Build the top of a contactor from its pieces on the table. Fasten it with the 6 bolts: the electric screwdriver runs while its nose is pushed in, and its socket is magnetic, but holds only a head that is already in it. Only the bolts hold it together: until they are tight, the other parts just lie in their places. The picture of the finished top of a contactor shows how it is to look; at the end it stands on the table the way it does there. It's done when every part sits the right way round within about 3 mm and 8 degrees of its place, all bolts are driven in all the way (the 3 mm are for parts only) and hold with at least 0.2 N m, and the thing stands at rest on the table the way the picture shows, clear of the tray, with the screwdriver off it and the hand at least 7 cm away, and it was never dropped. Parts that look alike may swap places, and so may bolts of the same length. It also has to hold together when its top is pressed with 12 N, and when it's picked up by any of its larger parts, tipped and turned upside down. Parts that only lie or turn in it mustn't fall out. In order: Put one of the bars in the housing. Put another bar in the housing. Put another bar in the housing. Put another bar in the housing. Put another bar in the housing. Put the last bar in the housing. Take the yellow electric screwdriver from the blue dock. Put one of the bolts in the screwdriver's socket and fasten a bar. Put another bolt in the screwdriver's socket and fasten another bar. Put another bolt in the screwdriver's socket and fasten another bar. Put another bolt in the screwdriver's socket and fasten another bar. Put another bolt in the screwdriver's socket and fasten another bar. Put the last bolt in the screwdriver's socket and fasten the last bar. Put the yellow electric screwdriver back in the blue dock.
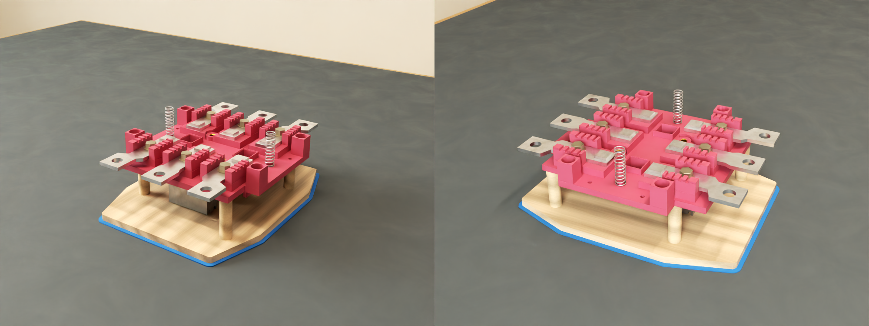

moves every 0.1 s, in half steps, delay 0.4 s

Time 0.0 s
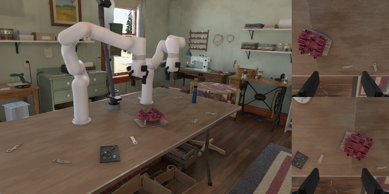C515 R489569580500600500569500572089e383499590 L548568629500600500569500572089e544514735

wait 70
L501500502500496500460
L508502503500486500460
L517506507500472500460
L527510513500452500500
L536514517500434500460
L543518519500418500467e471488512
L548522519500410500500
L554522519500408500500
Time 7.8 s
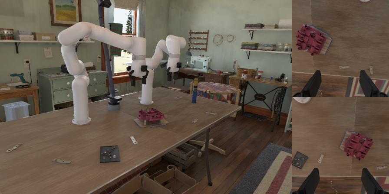C515 R489569580500600500569500572089e383499590 L551568630500600500557500582078e543513735

L554522517500410500500
L557524514499406498500e468482488
L557526511499406498500
L552530505500410500500
L554532501500410500500
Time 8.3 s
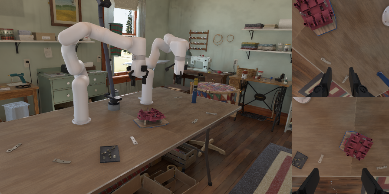C515 R489569580500600500569500572089e383499590 L563573635500600501484499599040e534509737

L554532495499406498500
L552530492499408498500e474482440
L548532488499410498500
L548534485499408498500
L543536479499408498500
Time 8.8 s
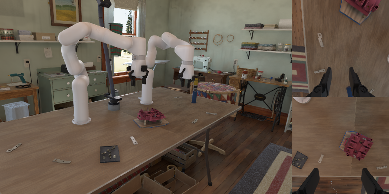C515 R489569580500600500569500572089e383499590 L577581636500600501415499552040e525503729

L540538476499408498500
L536540469499408498500
L532540467499408498500e467532380
L525544462500408500500
L520546462499408498500
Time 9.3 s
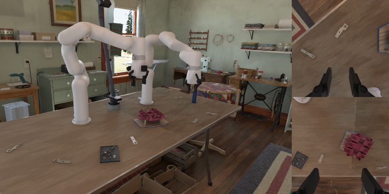C515 R489569580500600500569500572089e383499590 L589590633500600501405500470040e516500706

L518546463499408498500
L511546461499408498500e492546427
L507546459499410498500
L503546460499408498500
L499546459500406500500
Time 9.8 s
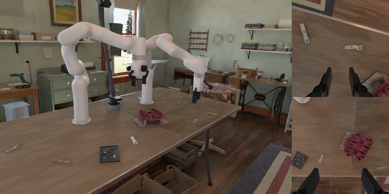C515 R489569580500600500569500572089e383499590 L597601624500600501460501408040e508508676

L491546460498408501500
L487546461499410498500e485546458
L486544459499414498500
L483538459499428498500
L489530469500442500500
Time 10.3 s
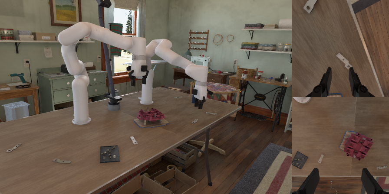C515 R489569580500600500569500572089e383499590 L598614613500600501542501409040e507520660

L486526475500464500500
L494514487500482500500
L498506494
hold
L500500500
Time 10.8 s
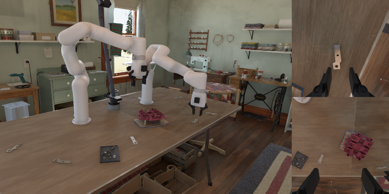C515 R489569580500600500569500572089e383499590 L594624603500600501589501454040e504531651

hold
hold
hold
hold
hold
hold
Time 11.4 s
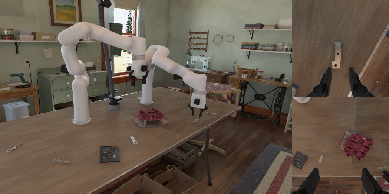C515 R489569580500600500569500572089e383499590 L594625602500600501591500458040e504532650

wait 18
L499502498
L493506498
L486514496499500498500
L481528493
L479540491e486518491
L483544493
L490536495
L496526498
L496518501
